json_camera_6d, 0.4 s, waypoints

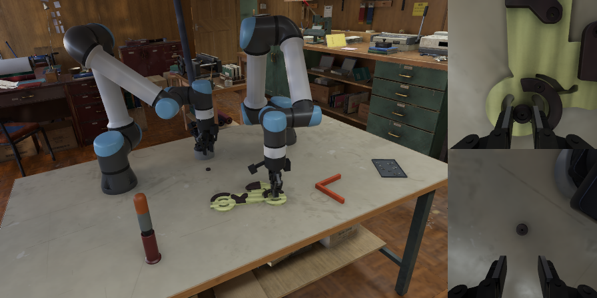R -67 -1 1332, 7 90 44, 57 -40 72, 37. L 190 151 1134, 7 90 44, -9 -43 90, 21. Camera 1445, -7 -90 -44
{"right": {"position": [-0.067, -0.001, 1.332], "rotation": [-0.817, -0.197, 0.542, 0.573, -0.396, 0.718], "gripper": 0.037}, "left": {"position": [0.190, 0.151, 1.134], "rotation": [-0.993, 0.108, -0.052, -0.094, -0.430, 0.898], "gripper": 0.021}}

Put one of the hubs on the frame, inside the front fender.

{"right": {"position": [-0.067, -0.001, 1.332], "rotation": [-0.817, -0.197, 0.542, 0.572, -0.396, 0.718], "gripper": 0.037}, "left": {"position": [0.190, 0.156, 1.138], "rotation": [-0.993, 0.105, -0.053, -0.093, -0.423, 0.901], "gripper": 0.000}}
